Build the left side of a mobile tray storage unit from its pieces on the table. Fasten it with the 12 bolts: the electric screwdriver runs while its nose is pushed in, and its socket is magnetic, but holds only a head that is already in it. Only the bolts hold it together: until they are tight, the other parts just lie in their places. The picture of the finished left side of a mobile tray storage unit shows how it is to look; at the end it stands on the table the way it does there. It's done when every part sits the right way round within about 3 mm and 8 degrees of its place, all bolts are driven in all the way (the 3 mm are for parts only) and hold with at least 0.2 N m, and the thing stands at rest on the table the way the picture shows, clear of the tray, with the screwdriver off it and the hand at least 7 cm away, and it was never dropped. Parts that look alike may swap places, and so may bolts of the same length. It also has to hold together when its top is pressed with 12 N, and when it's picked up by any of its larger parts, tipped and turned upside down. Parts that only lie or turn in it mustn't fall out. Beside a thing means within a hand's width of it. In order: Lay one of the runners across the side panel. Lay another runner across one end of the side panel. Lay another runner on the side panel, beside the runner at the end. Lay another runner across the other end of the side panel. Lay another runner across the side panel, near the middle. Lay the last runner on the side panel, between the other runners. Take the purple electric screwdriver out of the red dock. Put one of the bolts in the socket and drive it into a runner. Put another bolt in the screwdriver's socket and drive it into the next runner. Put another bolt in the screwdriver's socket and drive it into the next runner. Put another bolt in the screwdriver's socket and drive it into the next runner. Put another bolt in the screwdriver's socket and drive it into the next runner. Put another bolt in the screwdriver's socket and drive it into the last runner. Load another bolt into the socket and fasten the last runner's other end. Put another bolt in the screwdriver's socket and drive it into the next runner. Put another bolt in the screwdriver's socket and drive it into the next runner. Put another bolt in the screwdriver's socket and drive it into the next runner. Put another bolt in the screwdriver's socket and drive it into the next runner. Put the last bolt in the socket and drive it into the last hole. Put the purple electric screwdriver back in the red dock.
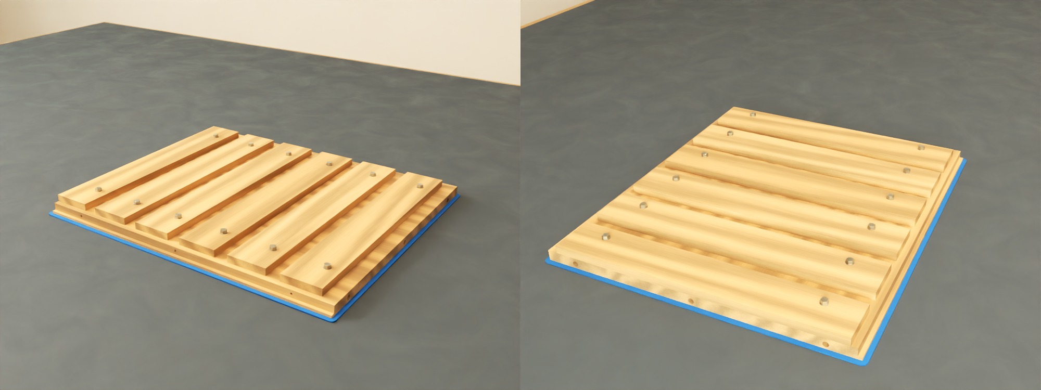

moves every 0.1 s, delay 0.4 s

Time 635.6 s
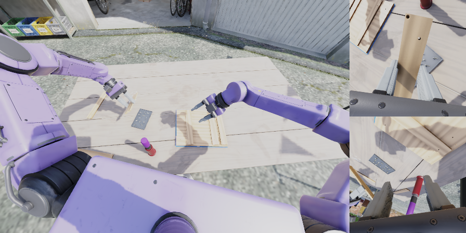C559 R525623326435576500551544427058e619564266 L438632349560572466421549464037e404534306

R501495491504509518500 L542483474489494478500
R500496493503507514500 L542487474489494478500
R500497495503505510500 L541490474490494478500
R499498497502503506500 L541492475491495478500
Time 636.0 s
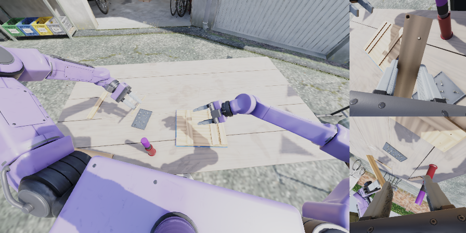C559 R525621323419557511530557423058e626572255 L453624340577551462437561453037e398536302

L540493476491495478500
R499500500500500502500 L540494476491494478500
R500500500 L540494476491494477500
L539494476492494477500
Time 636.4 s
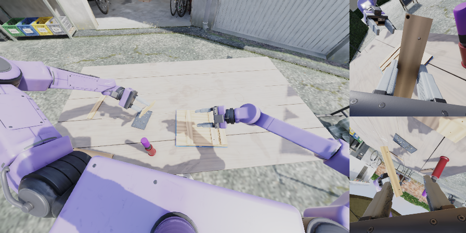C559 R525620321413546519516563424058e628577248 L467620331589526463456568442037e393543302

L539493476493494477500
L538493476493494478500
L537494477493494478500
L535495478493494479500
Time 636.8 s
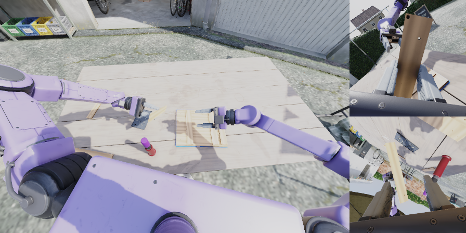C559 R525620321412544519515563424058e628577248 L480618323594498467478571433037e391553304

L531496480494495481500
L525496484496496484500
L518497488497497489500
L511499493498498493500
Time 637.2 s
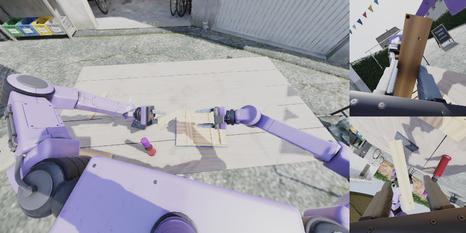C559 R525620321412544519515563424058e628577248 L493616315592472474500568427037e394565309

hold
hold
hold
hold
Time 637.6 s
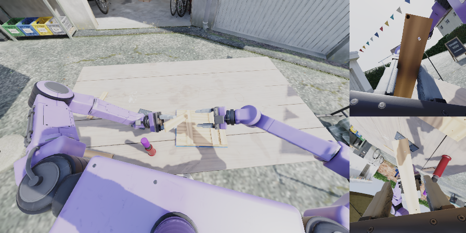C559 R525620321412544519515563424058e628577248 L500615311588457479513564424037e399573312

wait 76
R499500500
R496501500
R490502500
R480505501
R470507501
R464509502500501500500
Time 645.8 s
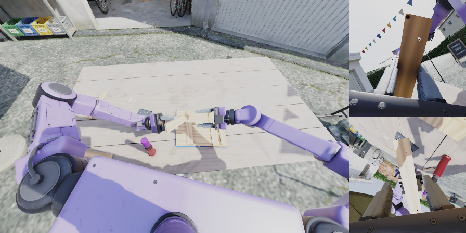C559 R525620321412544519515563424058e628577248 L500615311587456479514563424037e399573312

R464510502
R471509502
R478508502 L500499499
R486505502
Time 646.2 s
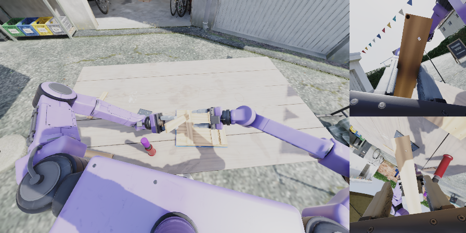C559 R518622321412544519515563424058e625578255 L500615311587456479514563424037e399573312

R491504502
hold
L500500500
hold
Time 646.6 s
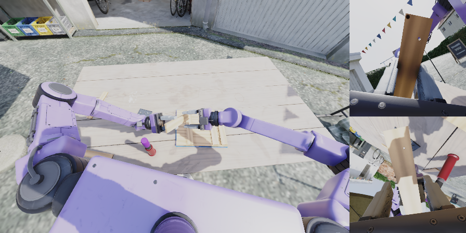C559 R509625322412544519515563424058e621579262 L500615310587456479514563424037e399573312

R500500500500500500460
R500500500500500500460
R500500500500500500460
R500500499500500500490
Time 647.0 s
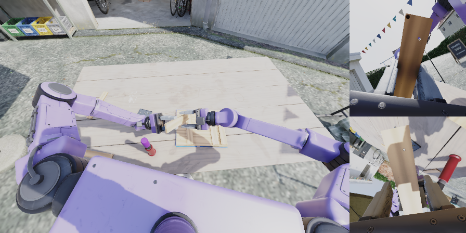C559 R507625322412544520515563424058e621579263 L500615310587456479514563424037e399573312

R500500499500500500490
R500500499500500500490
hold
hold
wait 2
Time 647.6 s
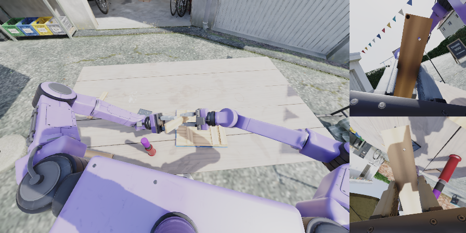C559 R507625322412544520514563424037e621579263 L500615310587456479513563424037e399573312

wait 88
L500500500500499500521
hold
hold
hold
R504498500 L499501500
R511494498500499499500 L496502501
R515494496500495498500 L489505503
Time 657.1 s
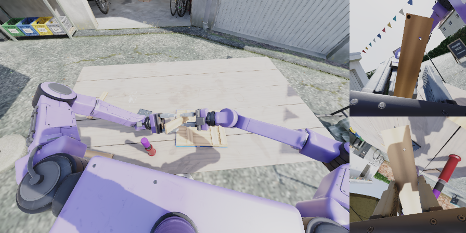C559 R507625322412544520515563424037e621579263 L500615310588456480514563424058e399573312

R512497495500488497500 L481509504
R506503496499482495500 L472513507501501500500
R500506496499479494500 L465515510501501502500
R498506497500477494500 L460516512502503505500e486493489
R498506497500477494500e483498524 L457514514503504510500
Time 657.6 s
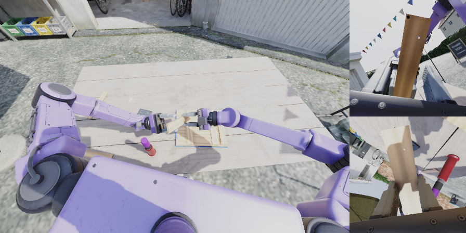C559 R510624322413545517517563424037e622579260 L498616311588456480514563424058e398574311

R500506496501477494500 L456511515504506515500e482478486
R501508496501477494500 L455510516505507518500
R501507496501477494500 L454509517506508520500
R501507497501477494500 L453509518507508520500
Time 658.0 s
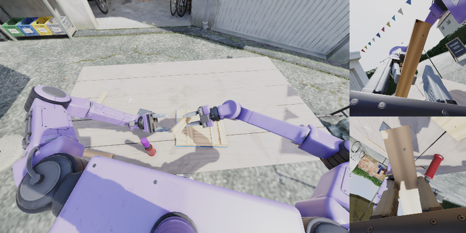C560 R510627320414551496539561431037e618579267 L487622314589459478511565425058e393573307

R501507497502477493500 L453510518508508520500
R501507497503477493500 L452509518508508520500
R501508497503477494500 L452509518508508520500
R502508498503477494500 L451508518509508520500
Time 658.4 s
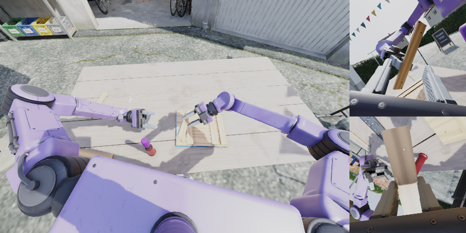C559 R510629319421556474560558445037e611578275 L472625320593480469491569428058e387565302

R502507498504477495500 L451508519509509520500
R502506499505477495500 L451508519510509520500e506482502
R502507499505477495500 L451509520510509520500
R502507500505477495500 L450509520511509520500
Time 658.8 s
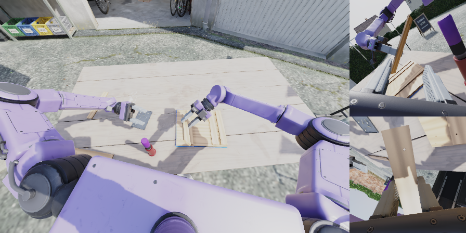C559 R511631318435563457576555465037e602575283 L455628326592504460469571436058e384559298

R503507500505476496500 L450508520511508519500
R502507500505476496500 L449509520512508519500
R502507500505477497500 L449508520512508518500
R502507500505477497500 L448508521513509518500
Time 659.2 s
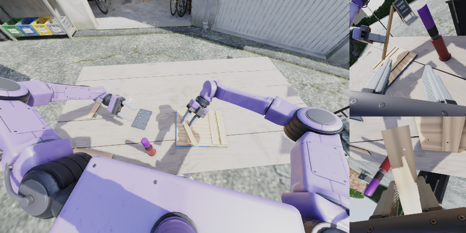C559 R511633317452568445585551490037e593572289 L439630332584529454448568448058e386553299

R503507501506477497500 L449507521513509518500
R503507501506477497500 L449507521514509518500
R503507502507477498500 L449507522514509518500
R502507501506477499500 L448507522514509517500
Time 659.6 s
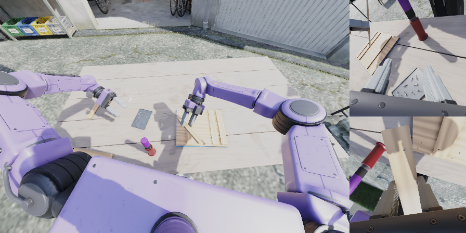C559 R512635317471573439586548516037e583569294 L422633339571552452430560462058e388550300

R502507502507477499500 L448507523514508517500
R502507502506477499500 L448507523515508517500
R502507503507477500500 L449507524516508517500e499500499
R502506503507477500500 L449506524516509516500
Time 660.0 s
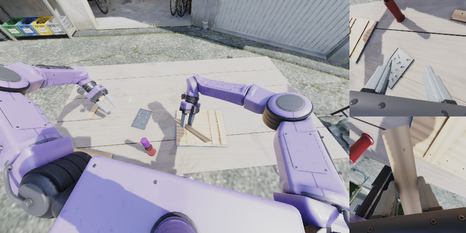C559 R513638317489578439580544542037e574566296 L404635346554572456416550478058e390548302

R502506503507477501500 L449505524517509516500
R502507503506477501500 L448505525517508515500
R501507504506476502500 L448505525517508515500
R501506504506477502500 L448505525517508514500
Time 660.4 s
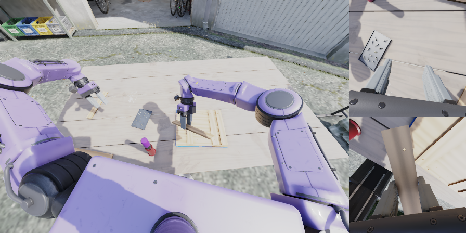C559 R514640318505583444565539564037e568564297 L387637354535587465407535493058e391548302

R500506504506477502500 L452505524517508514500
R500506503506477503500 L457504522515507512500
R500507503505477503500 L466502518513506510500
R500507504505477504500 L476501513509504507500
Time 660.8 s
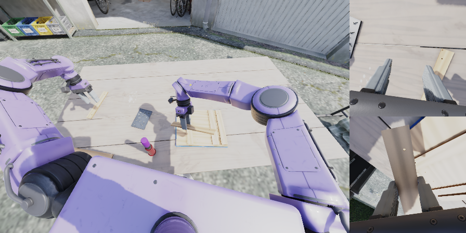C559 R514642319518587453545535582037e564561297 L370639362518596479402519507058e390550302

R499507504505477504500 L486501509506503504500
R499506504505477504500
R499506504505477504500 L498500502
R499506505504477505500
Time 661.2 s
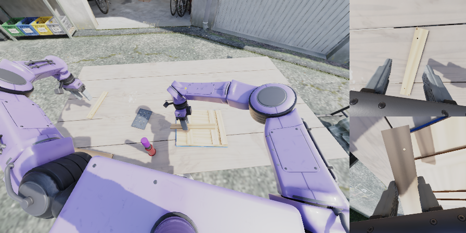C559 R515645320526590465520530593037e562560297 L356640368504600494401505516058e389551301

R499506504504477505500 L500499500
R499506504503477506500
R498506504503477506500
R497506504502477506500
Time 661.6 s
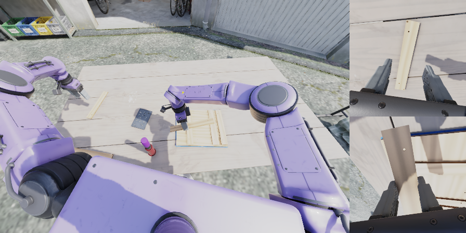C559 R515647321530593478493525597037e562558297 L353640370502600498402502518058e388552301

R497506503502477506500
R497506503502477506500
R498506503502477506500
R497506503501477506500
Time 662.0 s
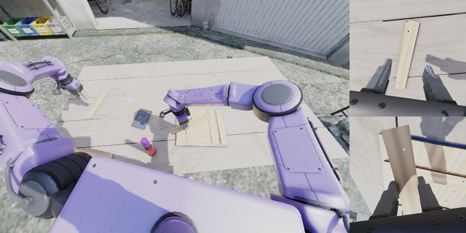C559 R514649323528596489466520592037e564557296 L353640370502600498402502518058e388552301

R497506503501477506500
R497506503500477507500
R497506502500477507500
R497506502499477507500
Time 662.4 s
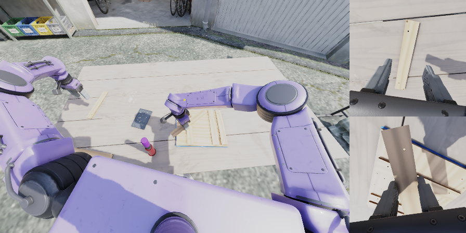C559 R513651324523597498441515579037e567557296 L353640370502600498402502518058e388552301

R496506501499477506500
R496506502498477506500
R497506502498478506500
R497506501498478506500
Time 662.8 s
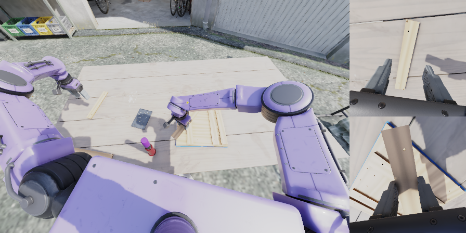C559 R513653325515599503421510561037e571558296 L353640370502600498402502518058e388552301

R497506501498477506500
R497506500497477505500
R497507500497478505500
R498511500497482504500
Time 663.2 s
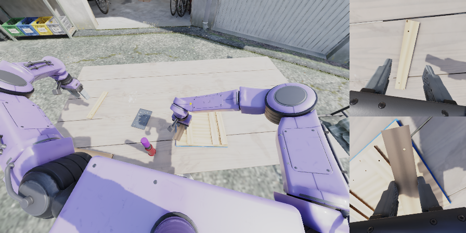C559 R512656326507600504407505537037e574560296 L353640370502600498402502518058e388552301

R499516500498486503500
R500522500498492502500
R500522500
R500519500
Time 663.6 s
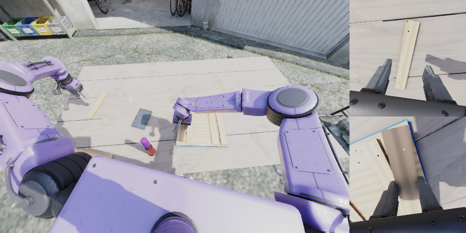C559 R510658326500600502401500512037e576562295 L353640370502600498402502518058e388552301

R500512500
R500506500
hold
hold
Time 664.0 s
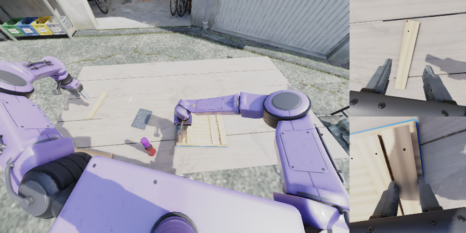C559 R510665326497600499400497502037e575567296 L353640370502600498402502518058e388552301

hold
hold
hold
hold
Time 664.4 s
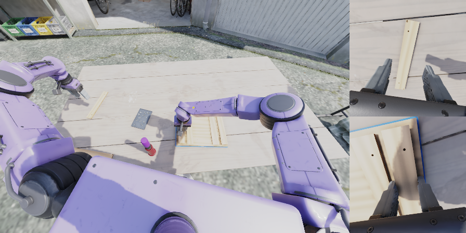C559 R510667326497600499400497502037e574568296 L353640370502600498402502518058e388552301

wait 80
R500501500500499500500
R500503500
R500506500
R500507500
R500507500
R500505500
R500504500
hold
R500503500
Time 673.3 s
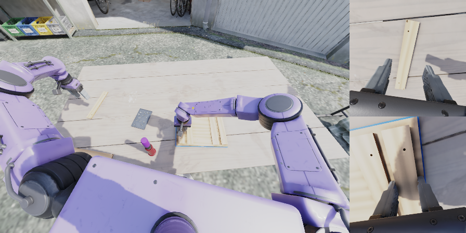C559 R510669327497600499400497502037e574569296 L353640370502600498402502518058e388552301

hold
hold
hold
hold
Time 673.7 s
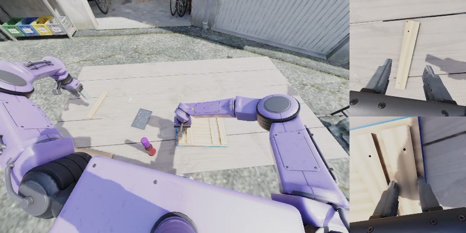C559 R510670327497600500400497502037e573570296 L353640370502600498402502518058e388552302

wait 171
R500503500500500501514
R500503500500500501504
hold
hold
hold
L500504501
L500507501
